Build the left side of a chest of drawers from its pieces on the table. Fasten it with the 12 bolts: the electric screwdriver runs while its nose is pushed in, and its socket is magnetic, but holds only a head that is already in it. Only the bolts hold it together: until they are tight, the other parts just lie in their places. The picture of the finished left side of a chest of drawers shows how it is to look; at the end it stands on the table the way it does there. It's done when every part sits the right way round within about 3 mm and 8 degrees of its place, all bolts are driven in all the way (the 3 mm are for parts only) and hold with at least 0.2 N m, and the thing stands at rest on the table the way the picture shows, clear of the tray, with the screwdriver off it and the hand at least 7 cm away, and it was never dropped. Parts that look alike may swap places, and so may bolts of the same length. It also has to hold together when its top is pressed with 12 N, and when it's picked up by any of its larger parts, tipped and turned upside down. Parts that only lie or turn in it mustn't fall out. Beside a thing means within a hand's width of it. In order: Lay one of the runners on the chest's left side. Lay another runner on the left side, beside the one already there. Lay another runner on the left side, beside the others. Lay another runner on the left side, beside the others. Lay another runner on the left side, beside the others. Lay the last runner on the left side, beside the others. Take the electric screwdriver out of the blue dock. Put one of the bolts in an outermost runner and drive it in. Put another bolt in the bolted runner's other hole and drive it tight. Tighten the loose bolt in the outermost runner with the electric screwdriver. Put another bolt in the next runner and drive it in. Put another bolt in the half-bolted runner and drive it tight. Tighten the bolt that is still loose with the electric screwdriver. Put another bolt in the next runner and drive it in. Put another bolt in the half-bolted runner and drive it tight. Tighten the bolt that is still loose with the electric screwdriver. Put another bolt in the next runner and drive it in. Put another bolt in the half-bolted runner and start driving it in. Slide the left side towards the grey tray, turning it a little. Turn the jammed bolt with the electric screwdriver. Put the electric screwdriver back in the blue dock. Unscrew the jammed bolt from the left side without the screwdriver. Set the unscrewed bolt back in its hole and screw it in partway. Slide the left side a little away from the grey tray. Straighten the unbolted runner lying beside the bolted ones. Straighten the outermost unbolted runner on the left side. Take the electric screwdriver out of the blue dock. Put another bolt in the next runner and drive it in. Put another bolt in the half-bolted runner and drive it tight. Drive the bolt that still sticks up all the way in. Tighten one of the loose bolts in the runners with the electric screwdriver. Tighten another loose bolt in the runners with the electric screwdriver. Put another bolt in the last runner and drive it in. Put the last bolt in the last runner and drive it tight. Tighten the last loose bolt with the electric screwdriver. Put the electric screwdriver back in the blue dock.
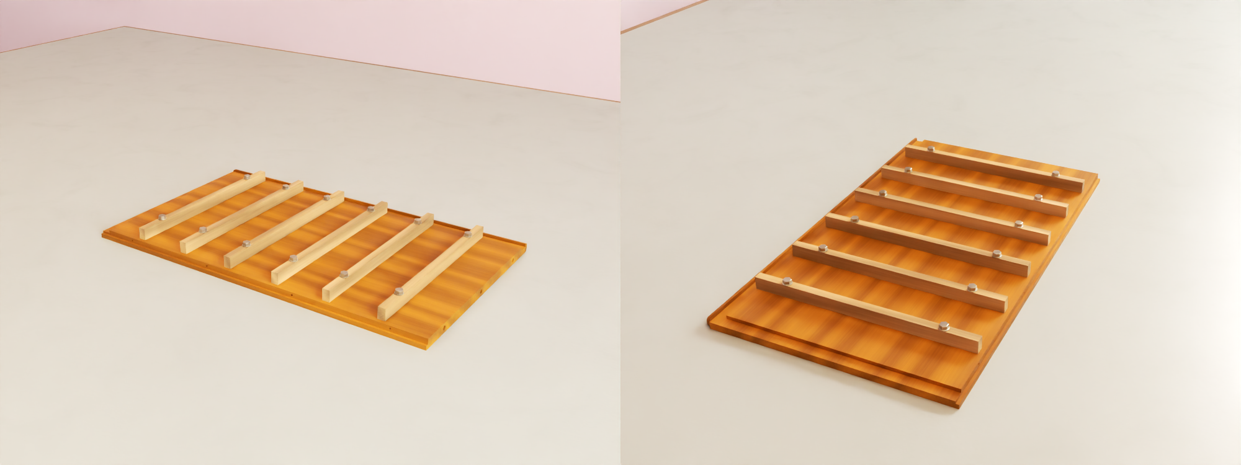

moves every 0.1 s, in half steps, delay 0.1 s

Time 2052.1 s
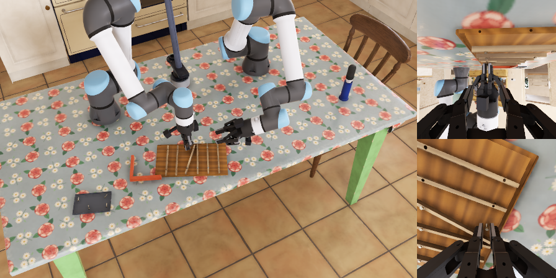C547 R471839555501600499474501597012 L505825556407537500499499400048

R500500500500608500500
R500498500500606500500
R500498500500606500500
R500500500501608498500
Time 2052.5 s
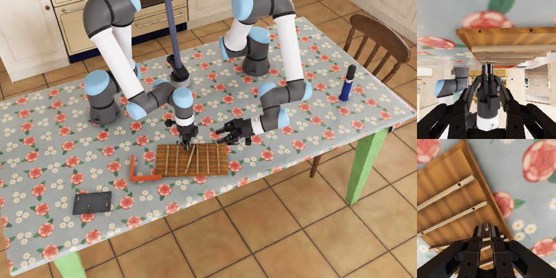C547 R471839555500600499553500585012 L505825556407537500499499400048

R500502500501608498500
R500500500500606500500
R500500500500606500500
R500500500500606500500
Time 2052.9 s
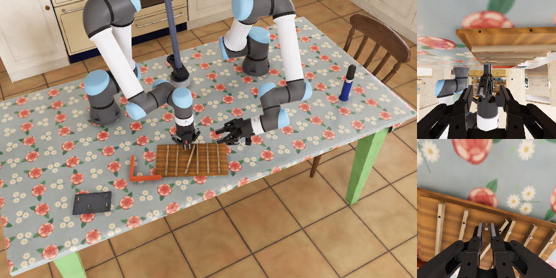C547 R471839555501600499598499519012 L505825556407537500499499400048

R500500500500608500500
R500500500500608500500
R500500500500606500500
R500500500500606500500
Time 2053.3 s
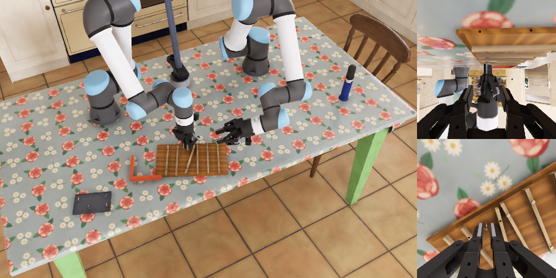C547 R471839555500600499581499441012 L505825556407537500499499400048

R500500500500608500500
R500500500500608500500
R500500500500608500500
R500500500500600500500
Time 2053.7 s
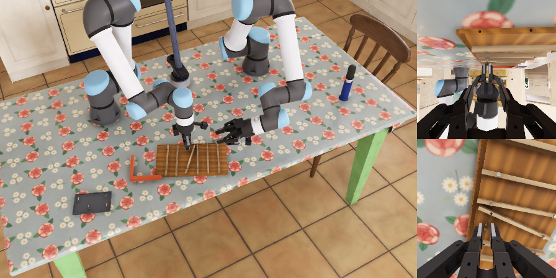C547 R470839555500600499512499401012 L505825556407537500499499400048

R500500500500562500500
hold
hold
hold
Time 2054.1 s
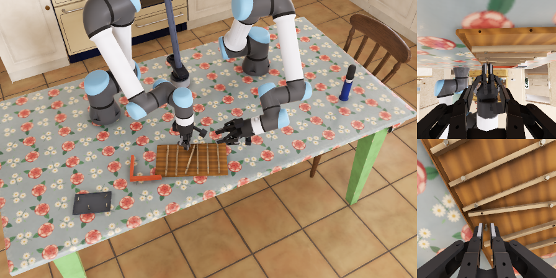C547 R470839555500600500465500406012 L505825556407537500499499400048

hold
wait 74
R500500500500500500488
hold
hold
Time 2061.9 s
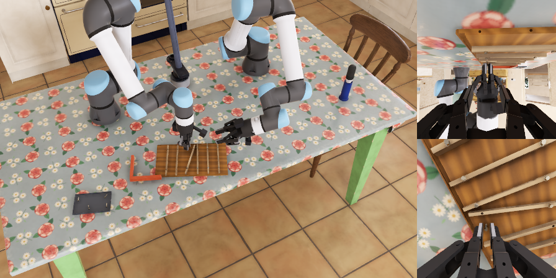C547 R470839555500600500465500406010 L505825556407537500499499400048

hold
hold
hold
hold
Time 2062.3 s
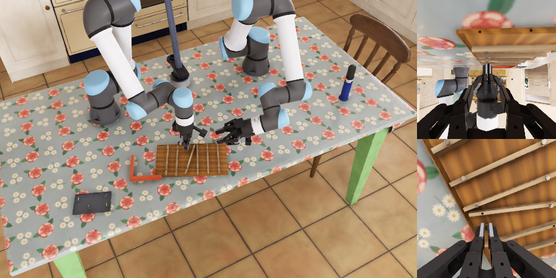C547 R470839555500600500465500406006 L505825556407537500499499400048

hold
hold
hold
hold
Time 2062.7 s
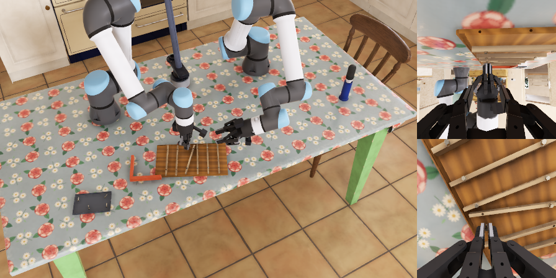C547 R470839555500600500465500406006 L505825556407537500499499400048

hold
R500498500500498500500
R500498500500466500500
R500500500500426500500
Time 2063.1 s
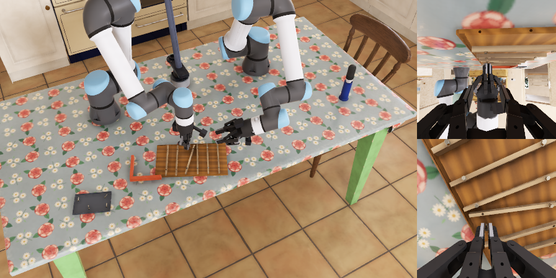C547 R470839555500600500466500406006 L505825556407537500499499400048

R500500500500406500500
R501498498500402500500
R501500498500400500500
R500500500500402500500
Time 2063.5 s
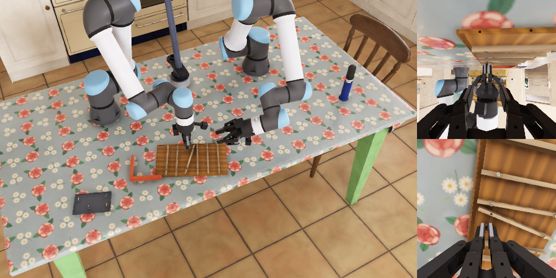C547 R470839555500600500530500405006 L505825556407537500499499400048

R500500500500402500500
R500500500500402500500
R500500500500400500500
R500500500501400498500
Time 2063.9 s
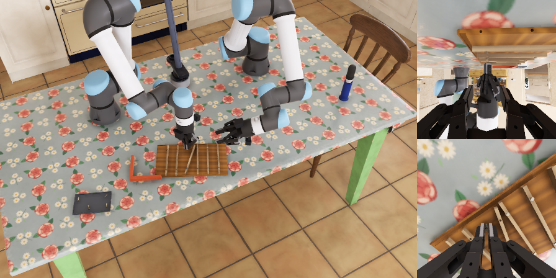C547 R471839555500600499587500451006 L505825556407537500499499400048

R500500500500400500500
R500500500500400500500
R500500500500402500500
R500500500500400500500
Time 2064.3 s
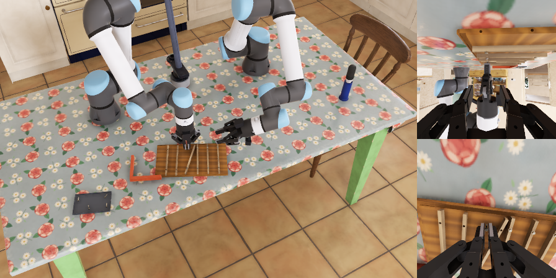C547 R470839555501600499597500525006 L505825556407537500499499400048

R500500500500400500500
R502500501500400500500
R502500501500400500500
R500500500500400500500
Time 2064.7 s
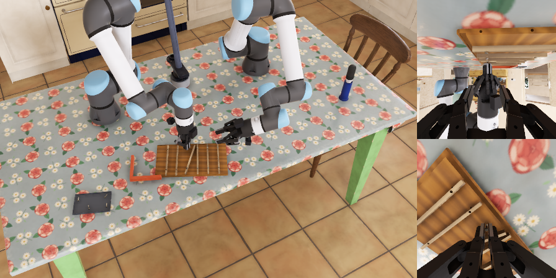C547 R470839555501600499553500585006 L505825556407537500499499400048

R500500500500400500500
R500500500500402500500
R500500500500402500500
R500500500500400500500
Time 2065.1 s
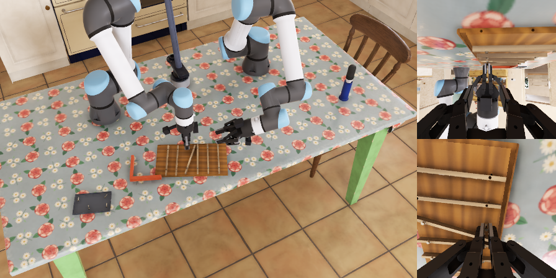C547 R471839555501600499481501598006 L505825556407537500499499400048

R500500500500400500500
R500500500500400500500
R500500500500400500500
R500500500500402500500
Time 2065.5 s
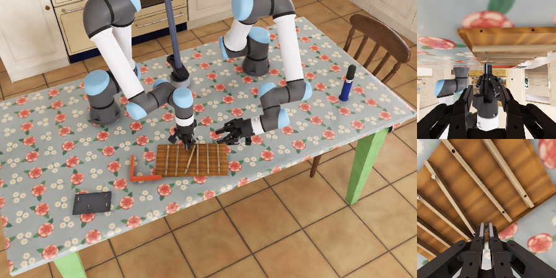C547 R471839555501600500418501557006 L505825556407537500499499400048

R500500500500400500500
R499500502500404500500
R499500502500436500500
R500500500500476500500
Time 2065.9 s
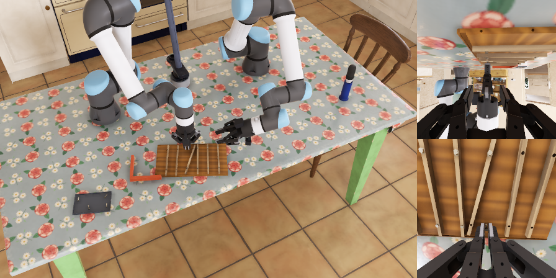C547 R471839555501600500401501486006 L505825556407537500499499400048

hold
hold
R500500500500500500500
hold
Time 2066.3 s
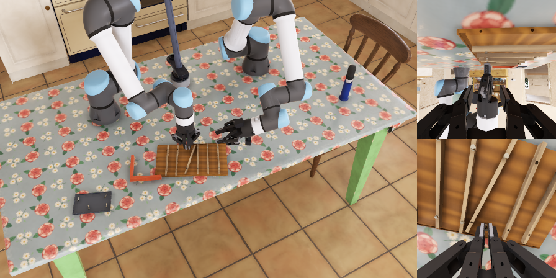C547 R471839555501600500403501475006 L505825556407537500499499400048

R500500500500500500514
R500500500500500500506
R500498500
hold
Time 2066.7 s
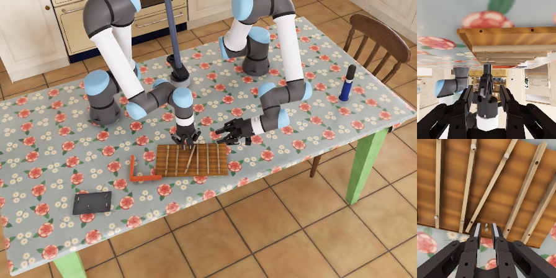C547 R470839555501600500403501475010 L505825556407537500499499400048

hold
hold
R500500500500520500500
R500500500500564500500
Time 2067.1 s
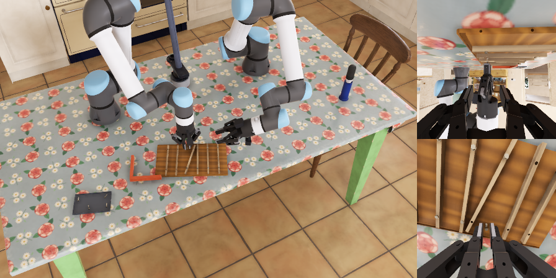C547 R470839555501600500403501477012 L505825556407537500499499400048

R499500502500596500500
R499500502500606500500
R500500500500606500500
R500500500500608500500
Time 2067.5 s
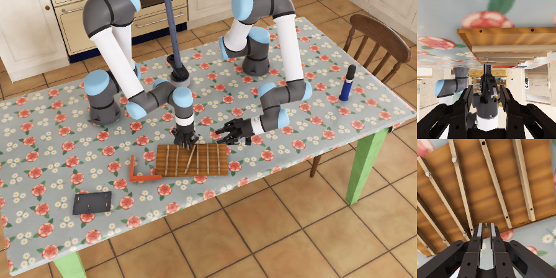C547 R470839555501600499411501546012 L505825556407537500499499400048

R498500499502608501500
R500500500500606500500
R501500498500608500500
R500500500500606500500
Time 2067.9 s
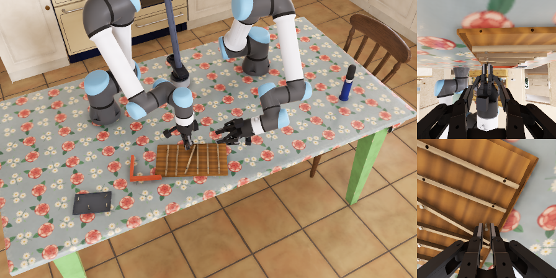C547 R471839555501600499472501596012 L505825556407537500499499400048

R500500500500608500500
R500500500500606500500
R500500500500606500500
R500500500500608500500
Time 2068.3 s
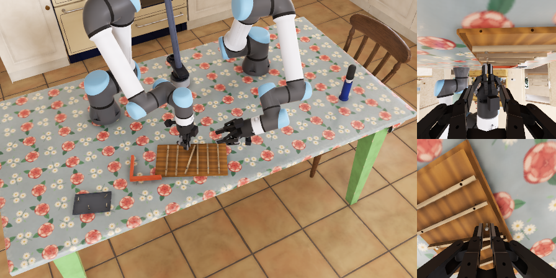C547 R471839555501600499552500586012 L505825556407537500499499400048

R500500500500606500500
R500500500500608500500
R500500500500608500500
R500500500500606500500
